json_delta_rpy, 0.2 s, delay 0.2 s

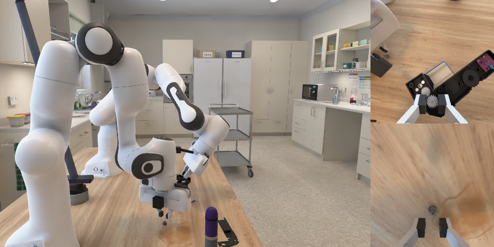R 392 -217 42, 0 0 -100, 87 -50 0, 20. L 477 -33 125, -60 -10 -80, -16 99 -1, 17. Camera 425 -1118 524, 5 99 -16, 100 -5 0

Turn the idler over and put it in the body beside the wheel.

{"left": {"position": {"x": 0.2, "y": 1.1, "z": -4.3}, "rotation": {"roll": 0.0, "pitch": 0.0, "yaw": 0.3}, "grip": 0.16}}
